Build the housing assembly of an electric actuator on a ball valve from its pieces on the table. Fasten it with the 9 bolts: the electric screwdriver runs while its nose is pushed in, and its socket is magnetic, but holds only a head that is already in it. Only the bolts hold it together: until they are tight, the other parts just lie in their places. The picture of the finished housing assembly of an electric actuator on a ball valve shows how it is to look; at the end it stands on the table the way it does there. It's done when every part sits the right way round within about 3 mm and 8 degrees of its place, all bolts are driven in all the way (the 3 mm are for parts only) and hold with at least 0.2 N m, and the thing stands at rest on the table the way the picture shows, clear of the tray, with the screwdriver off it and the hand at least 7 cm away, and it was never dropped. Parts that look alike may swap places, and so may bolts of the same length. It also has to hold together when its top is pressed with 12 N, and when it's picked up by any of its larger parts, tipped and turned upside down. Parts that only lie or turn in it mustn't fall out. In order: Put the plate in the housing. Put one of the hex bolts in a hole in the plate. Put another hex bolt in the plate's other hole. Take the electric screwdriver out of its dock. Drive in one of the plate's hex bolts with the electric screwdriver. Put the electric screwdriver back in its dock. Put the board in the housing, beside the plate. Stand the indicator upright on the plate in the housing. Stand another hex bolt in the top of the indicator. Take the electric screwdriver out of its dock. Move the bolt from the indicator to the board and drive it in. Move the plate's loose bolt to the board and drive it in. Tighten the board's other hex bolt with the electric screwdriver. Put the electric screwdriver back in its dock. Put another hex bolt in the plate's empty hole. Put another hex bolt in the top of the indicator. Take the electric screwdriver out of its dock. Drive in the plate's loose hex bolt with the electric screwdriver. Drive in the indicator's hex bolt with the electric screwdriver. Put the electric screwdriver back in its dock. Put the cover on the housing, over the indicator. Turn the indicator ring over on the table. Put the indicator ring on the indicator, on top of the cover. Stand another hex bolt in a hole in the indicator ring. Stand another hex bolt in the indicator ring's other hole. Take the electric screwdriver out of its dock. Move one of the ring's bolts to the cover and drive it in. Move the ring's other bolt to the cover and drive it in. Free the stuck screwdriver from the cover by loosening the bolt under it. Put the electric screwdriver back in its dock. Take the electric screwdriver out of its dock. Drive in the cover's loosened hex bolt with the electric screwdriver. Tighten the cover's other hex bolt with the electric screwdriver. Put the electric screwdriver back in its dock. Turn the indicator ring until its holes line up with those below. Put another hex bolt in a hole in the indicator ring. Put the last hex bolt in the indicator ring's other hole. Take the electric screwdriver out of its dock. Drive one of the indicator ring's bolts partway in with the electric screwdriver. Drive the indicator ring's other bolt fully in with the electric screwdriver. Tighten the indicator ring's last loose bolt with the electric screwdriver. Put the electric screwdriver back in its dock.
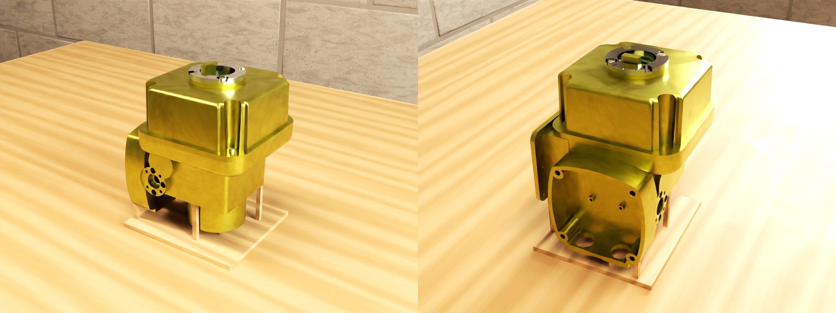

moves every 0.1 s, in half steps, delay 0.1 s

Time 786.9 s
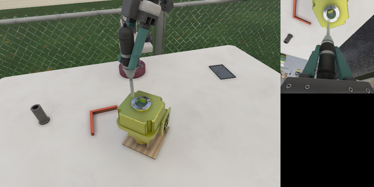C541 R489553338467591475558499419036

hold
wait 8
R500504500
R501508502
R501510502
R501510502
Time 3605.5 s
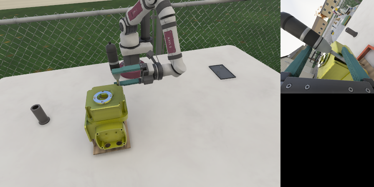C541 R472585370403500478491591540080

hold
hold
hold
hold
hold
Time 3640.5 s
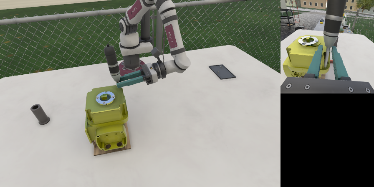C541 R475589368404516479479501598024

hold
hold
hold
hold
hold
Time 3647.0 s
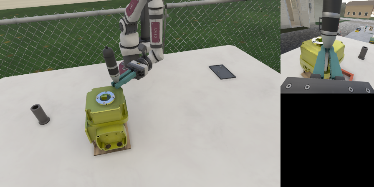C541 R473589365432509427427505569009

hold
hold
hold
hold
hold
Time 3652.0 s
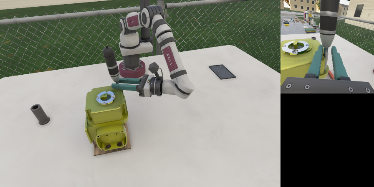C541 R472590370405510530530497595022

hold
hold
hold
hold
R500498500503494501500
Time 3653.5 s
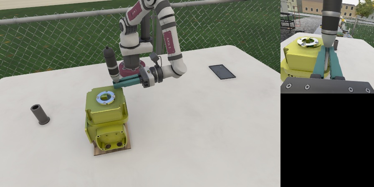C541 R472590367405509471471498596009

R503498496500464500500
R504498495501466502500
R504498495501464502500
R504498495501464502500
R504498498500464500500
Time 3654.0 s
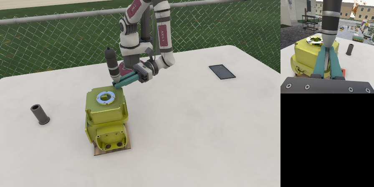C541 R473590365420509440440498580009

R504498498500470500500
hold
hold
hold
R500498500
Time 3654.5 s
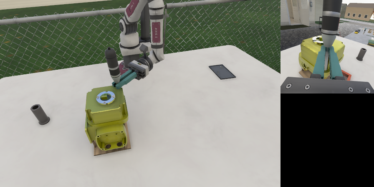C541 R474590365432509428427498568009

hold
hold
hold
hold
hold
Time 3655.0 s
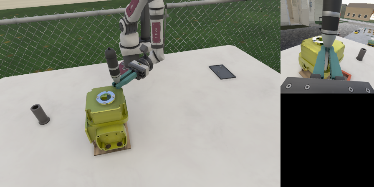C541 R474590365431509428427498569009

hold
hold
R500498500498498501514
R500498500501500502512
R500498500501500502500
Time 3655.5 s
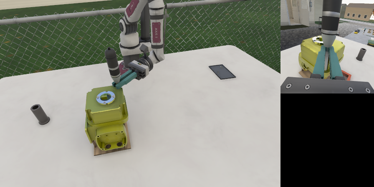C541 R474590365432509427427498568009

hold
R500500500500502500500
R498500501500516500500
R495500503498530501500
R496500505500538500500
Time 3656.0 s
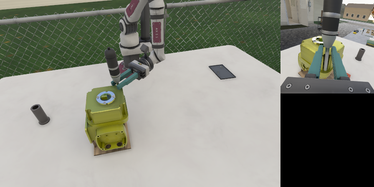C541 R473589365426508433432497574021

R496500505500538500500
R498500505502538499500
R497500506503538501500
R498500505501538502500
R498500505501536502500
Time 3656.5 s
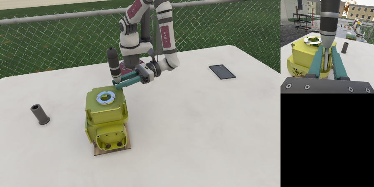C541 R473589367408509463462496592021

R498500505500536500500
R496500505500538500500
R497500504503538501500
R498500505503536501500
R500498504500536500500
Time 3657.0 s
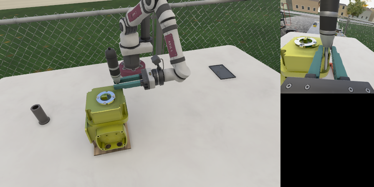C541 R473590368401509496496495600021

R501498506500536500500
R501498506501538502500
R501500506501536502500
R499502503500522500500
hold
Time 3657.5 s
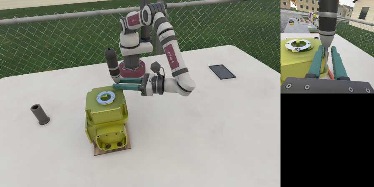C541 R473590369405510529528494596021

R500500500
R502500499500498500478
hold
R500500500500500500500
hold
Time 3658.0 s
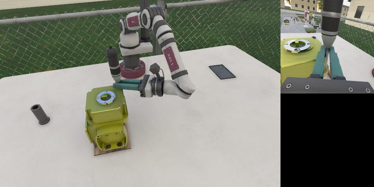C541 R473590369405510529529494596010

hold
hold
R501500502500498500500
R500500500501484502500
R498500496501470502500
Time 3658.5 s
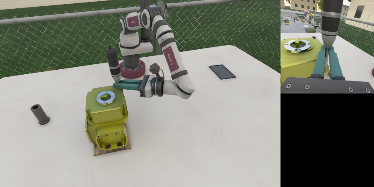C541 R473590369404510528527494596009

R500500496500464500500
R501498497500464500500
R501498497503464501500
R503500496501464502500
R503500496501464502500
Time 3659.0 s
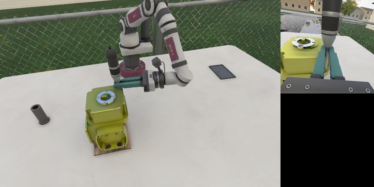C541 R473590368401509494493495600010

R503500496500464500500
R503500496502464499500
R503498496502466499500
R503498496500464500500
R503498496500464500500
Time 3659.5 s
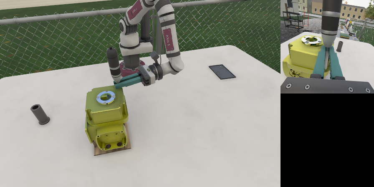C541 R473590366408509461460495592009

R504498498500464500500
R504498498500464500500
R504498498498464501500
R504498498501470502500
R504498498500482500500
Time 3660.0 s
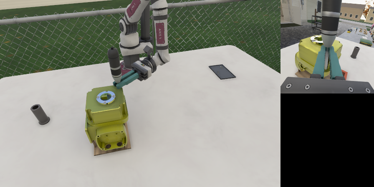C541 R474589365428509431430495572010

R499498498500496500500
hold
hold
hold
hold
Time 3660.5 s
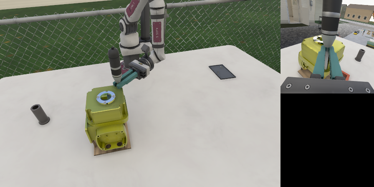C541 R474589365432509427427494568009

hold
R500500500
hold
hold
R499500498500500500514
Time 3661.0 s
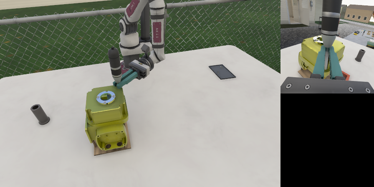C541 R474589365432509428427495568009

R500500500500500500512
R500500500
hold
R498500501498504501500
R496500502498518501500
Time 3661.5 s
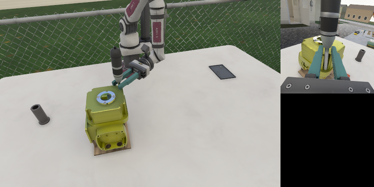C541 R474589365432509428427495568021

R496498502499532498500
R497500504499538498500
R497500504500538500500
R497500504501538502500
R496500505502538499500
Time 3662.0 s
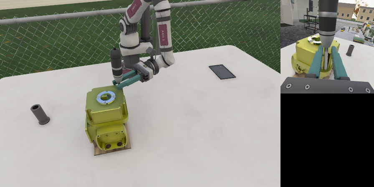C541 R474589366413508451450495587021

R497500506500536500500
R497500506500536500500
R498500505500538500500
R498500505500538500500
R498498505500538500500
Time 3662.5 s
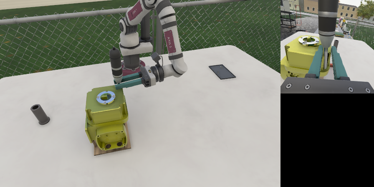C541 R473590368402509483483495598021

R500498504500536500500
R500500504498536501500
R500500504499536503500
R498498505501538502500
R500500504500534500500
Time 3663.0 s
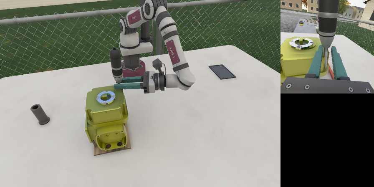C541 R474589369402509517517494598021

R502502504500520500500
hold
hold
R497500499500500500478
hold
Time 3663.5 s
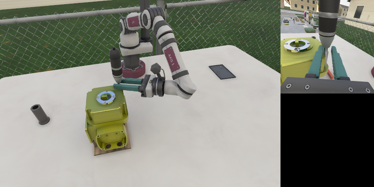C541 R474590369405510530529494595021

R500500500
hold
hold
hold
hold
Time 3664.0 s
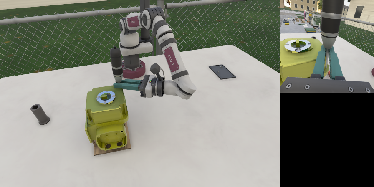C541 R473589369405510530529495595010

hold
R503500501500496500500
R502500499500482500500
R504500498500470500500
R504500498500464500500
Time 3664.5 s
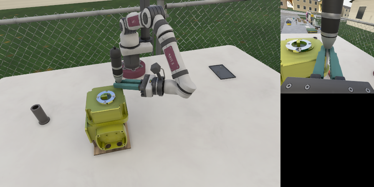C541 R473590369403509521521495598010

R505500497500462500500
R505500497500464500500
R505500497500462500500
R505500497501464497500
R504498498501464497500
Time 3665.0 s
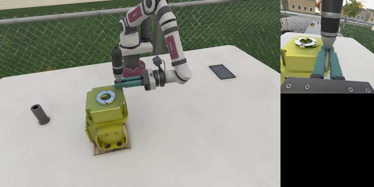C541 R473590368401508487486495599010

R505498497500462500500
R505500497500464500500
R506500499500464500500
R506500499500464500500
R506500499500464500500
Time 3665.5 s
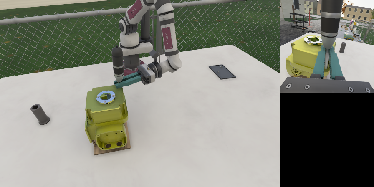C541 R474589366412508454453495588010

R504500500501462497500
R504500500501462497500
R504500500502470499500
R503500501500480500500
hold
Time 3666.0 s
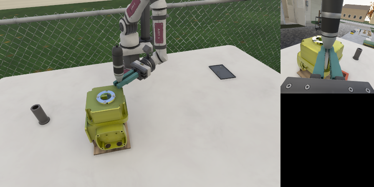C541 R475589365431508428428495569010

hold
hold
hold
hold
hold
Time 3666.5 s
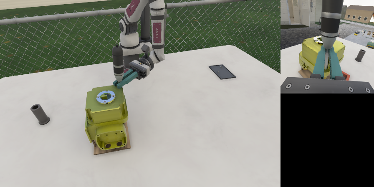C541 R475589365432508427427495568010

hold
hold
hold
R502500504499500498514
R502500504499500498512
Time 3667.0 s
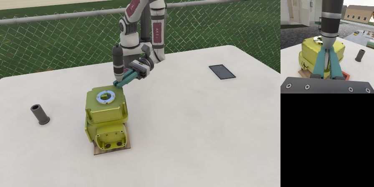C541 R475589365432508427427495568010

hold
R500500500502500499500
R500500500500508500500
R499500503499522498500
R497500504499532498500
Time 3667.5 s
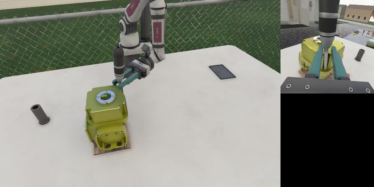C541 R475589366429508430430495571022

R498500505499534498500
R498500505499534498500
R498500505497534499500
R498500505497534499500
R498500505497534499500
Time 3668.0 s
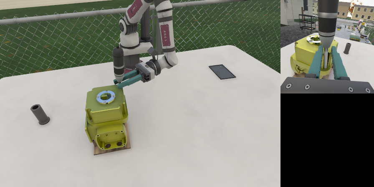C541 R474590367411509456455497589022

R498500505500534500500
R498500505500534500500
R498500505497532499500
R497500504497532499500
R499500503498534501500
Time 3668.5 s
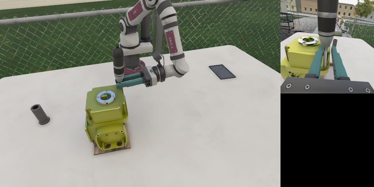C541 R474590369402509485485499599022

R499500503498534501500
R499498503498532501500
R499498503498532501500
R500500504498534501500
R500500504498534501500
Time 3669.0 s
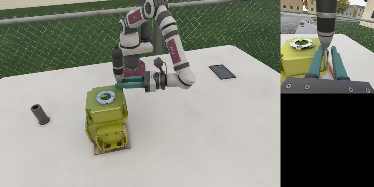C541 R475590370402509516516500599022

R500500504498526501500
hold
hold
hold
R500500500500500500478
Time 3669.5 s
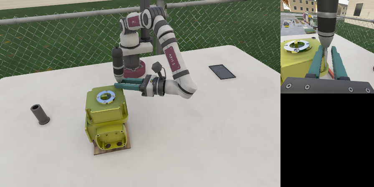C541 R475590370405510530530501595022

hold
hold
hold
hold
hold
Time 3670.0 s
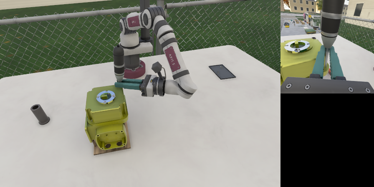C541 R474590370405510530530501595010

hold
hold
R504500503500492500500
R503500501500478500500
R503500501499466498500
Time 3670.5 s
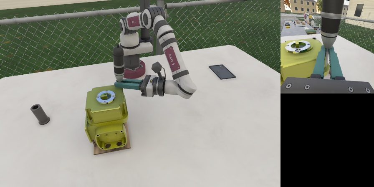C541 R474590370404509525526501597010

R504500500501464497500
R504500500502464499500
R504500500500464500500
R503500501500464500500
R503500501502464499500
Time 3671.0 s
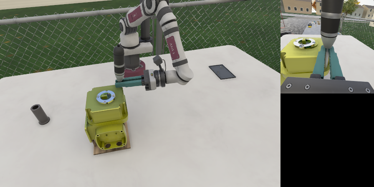C541 R474590369401509491491502600010

R503500501502464499500
R503500501500464500500
R503500501500464500500
R503500501500464500500
R503500501502464499500
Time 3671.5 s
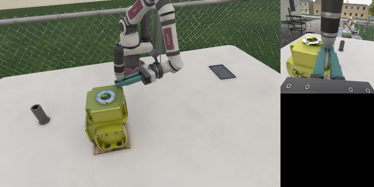C541 R474590368410508457457502590010

R503498501502466499500
R503498501500466500500
R504498503500464500500
R504500503500472500500
R503500505501486497500
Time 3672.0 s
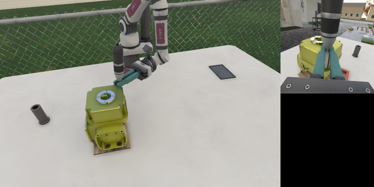C541 R475589367429508430430501571010

R500500504
hold
R500500504500502500500
hold
hold
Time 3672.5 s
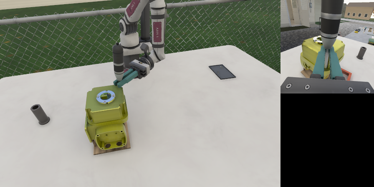C541 R475589367431508428428501569010

hold
R500500504
hold
R500500504500500500514
R500500504500500500512
